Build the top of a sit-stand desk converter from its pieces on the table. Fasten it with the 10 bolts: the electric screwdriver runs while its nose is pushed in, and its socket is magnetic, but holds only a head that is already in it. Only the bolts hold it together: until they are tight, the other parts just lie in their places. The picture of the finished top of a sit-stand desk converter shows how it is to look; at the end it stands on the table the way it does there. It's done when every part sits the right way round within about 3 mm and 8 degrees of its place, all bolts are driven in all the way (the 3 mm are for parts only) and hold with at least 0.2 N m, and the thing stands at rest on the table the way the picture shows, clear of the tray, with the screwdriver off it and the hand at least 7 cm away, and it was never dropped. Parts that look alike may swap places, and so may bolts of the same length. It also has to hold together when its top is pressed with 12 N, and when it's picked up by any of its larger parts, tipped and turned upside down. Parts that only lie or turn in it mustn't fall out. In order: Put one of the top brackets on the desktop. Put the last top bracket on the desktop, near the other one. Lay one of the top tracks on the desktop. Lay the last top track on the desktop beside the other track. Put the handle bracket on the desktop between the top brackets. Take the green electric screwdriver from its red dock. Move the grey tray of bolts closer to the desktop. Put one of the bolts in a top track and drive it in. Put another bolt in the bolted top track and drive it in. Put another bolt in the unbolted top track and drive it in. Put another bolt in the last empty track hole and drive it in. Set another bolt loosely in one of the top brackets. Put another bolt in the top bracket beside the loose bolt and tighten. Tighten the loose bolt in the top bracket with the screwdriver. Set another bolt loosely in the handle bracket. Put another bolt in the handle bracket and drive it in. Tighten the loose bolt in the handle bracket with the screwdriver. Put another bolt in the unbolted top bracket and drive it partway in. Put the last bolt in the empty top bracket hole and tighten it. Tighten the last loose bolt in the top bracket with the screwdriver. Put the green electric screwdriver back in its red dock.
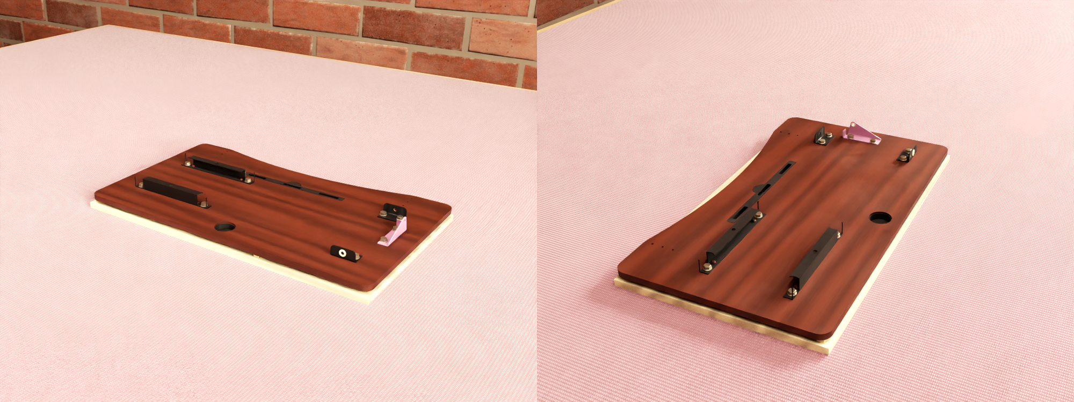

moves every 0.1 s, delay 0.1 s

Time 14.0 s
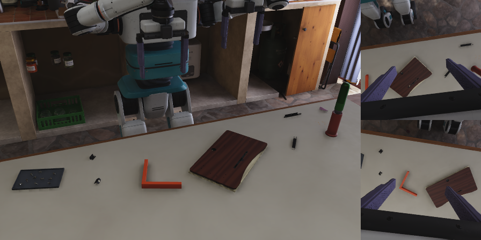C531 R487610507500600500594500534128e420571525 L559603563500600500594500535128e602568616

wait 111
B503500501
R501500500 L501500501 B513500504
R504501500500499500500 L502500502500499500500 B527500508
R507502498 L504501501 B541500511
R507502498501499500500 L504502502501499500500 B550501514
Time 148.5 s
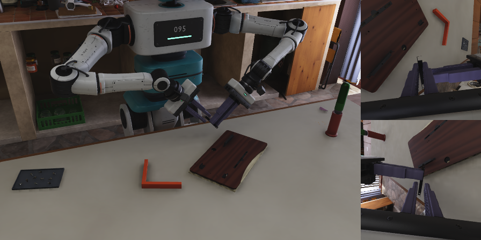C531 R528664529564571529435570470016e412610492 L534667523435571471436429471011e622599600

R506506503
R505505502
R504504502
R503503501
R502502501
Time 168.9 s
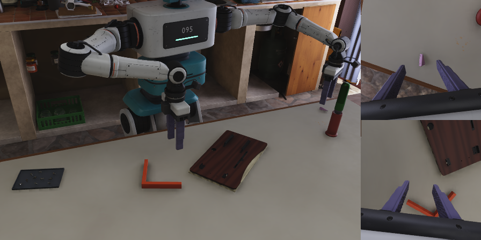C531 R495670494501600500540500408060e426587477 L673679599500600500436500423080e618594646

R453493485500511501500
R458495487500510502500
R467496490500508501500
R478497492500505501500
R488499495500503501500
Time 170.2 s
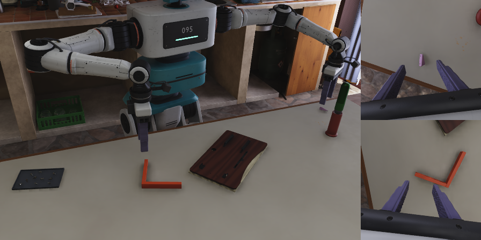C531 R471666487500600500521500402060e396589491 L673679599501600500436501423080e618594646

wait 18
L500500500500499500484
L499502499500495500500
L498503499500489500500
L497505498500481501500
L496506497500474500500
L495508496500467500500
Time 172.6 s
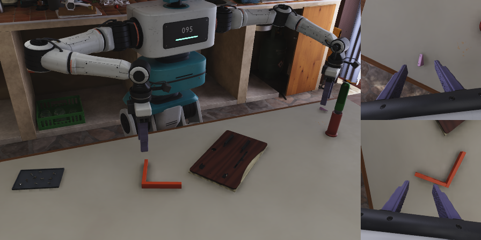C531 R471666487500600500521500402060e396589491 L672681598500600500455500411064e618594646

L495509496500463500500
L495508495500466500500
L496507496500472500500
L497505497499480500500
L498503498500488500500
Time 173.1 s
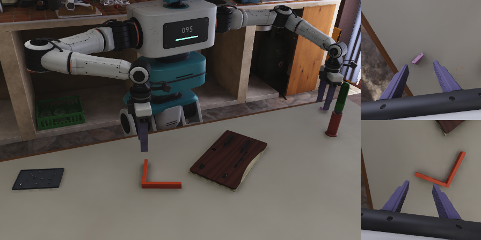C531 R471666487500600500521500402060e396589491 L670685596500600500514500401064e618595645

L499501500500494500500
hold
hold
hold
hold
hold
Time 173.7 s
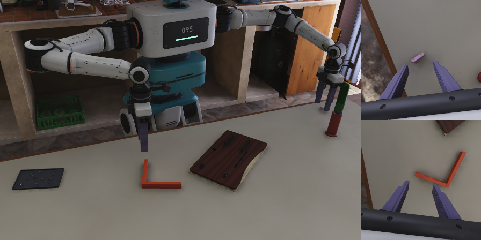C531 R471666487500600500521500402060e396589491 L669686595500600500522500402064e618595645

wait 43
L502500501501496500500
L505500502503491501500
L509500504505483503500
L512499506507476504500
L512499505507476503500
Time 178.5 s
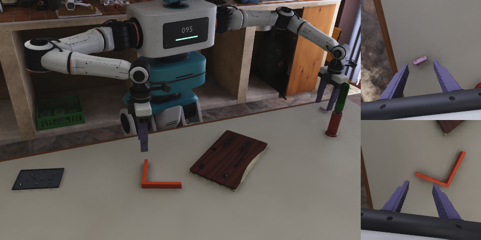C531 R471666487500600500521500402060e396589491 L672686597497600505540506409064e619596641

L509499503506482502500e506500477
L505500502504489501500
hold
hold
hold
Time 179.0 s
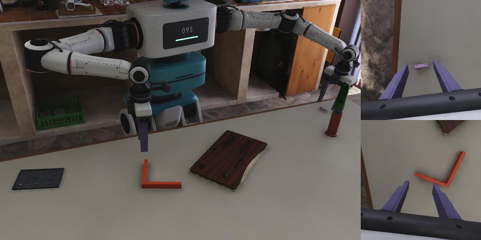C531 R471666487500600500521500402060e396589491 L675685598492599511561514422064e622596631

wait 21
L500500500500500500497
L500501500500500500508
L500503501
L500505501
L499506501500500500497
L499507501
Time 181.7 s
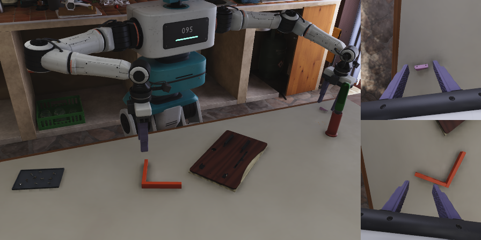C531 R471666487500600500521500402060e396589491 L675687598492599511560514421062e622597631

L499507501
L500506501500500500497
L500504500
L500502500500500500497
L500501500
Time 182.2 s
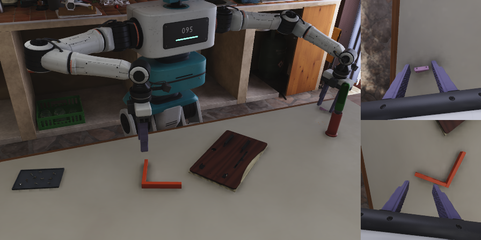C531 R471666487500600500521500402060e396589491 L675690599492599511560514421052e622598631

L500501500500500500497
hold
L499500500500500500497
hold
L500500500500500500497
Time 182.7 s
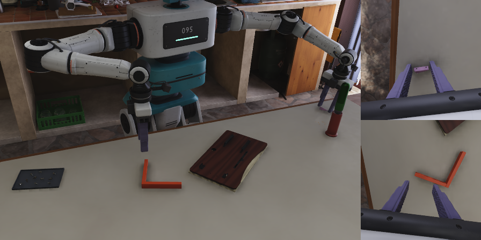C531 R471666487500600500521500402060e396589491 L675690599492599511560514421046e622598631

hold
L500500500500500500497
hold
L500500500500500500497
hold
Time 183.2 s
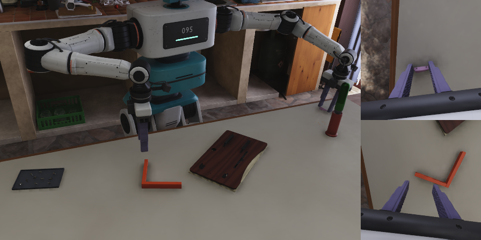C531 R471666487500600500521500402060e396589491 L675690599492599511560514421040e622598631

L500500500500500500497
hold
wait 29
L500499500500500500495
L501496500
L500492500
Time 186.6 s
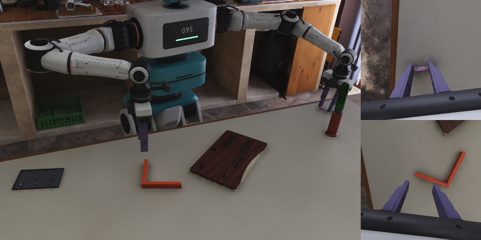C531 R471666487500600500521500402060e396589491 L675689599492599511560514421035e622598631

L498488499499500501495
L494485496
L486484491498500503500
L477485487496500505500
L466488482495500508500
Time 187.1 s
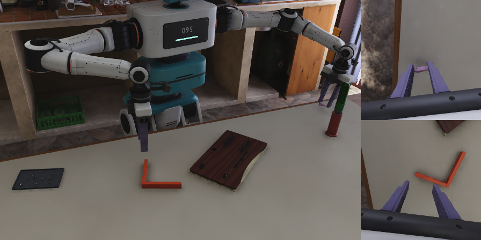C531 R471666487500600500521500402060e396589491 L670682596489599509560514421035e621596634

L459491478493500509500
L455492475492500510500
L453493474492500511500
L453493473492500511500
R502500500500501499495 L453493473492500511500
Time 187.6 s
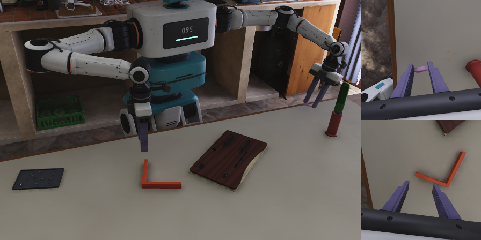C531 R471666487500600500521500402060e396589491 L647678583472596496557513419035e619595642

R507499502502503497500 L453493474492500511500
R514497505504507495500 L453493475492500510500
R524496509507512492495 L453493475492500510500
R533495512511516489500 L453493475492500510500
R541493515515520486495 L455493473491500510500e500498501
